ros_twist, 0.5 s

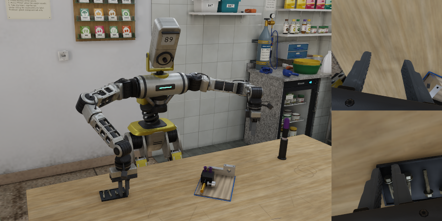R 467 -374 20, 0 0 -100, -5 -100 0, 16. L 439 350 182, -1 1 -100, 85 -52 -2, 46. Base. Camera 1633 -760 779, -85 43 -30, 45 90 1

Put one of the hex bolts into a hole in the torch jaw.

right_twist: {linear: {x: 0.000, y: 0.001, z: 0.010}, angular: {x: 0.00, y: 0.00, z: 0.00}}
right_gripper: {position: 0.000}
left_twist: {linear: {x: 0.000, y: 0.000, z: 0.000}, angular: {x: 0.00, y: 0.00, z: 0.00}}
left_gripper: {position: 0.046}
cmd_vel: {linear: {x: 0.000, y: 0.000}, angular: {z: 0.000}}
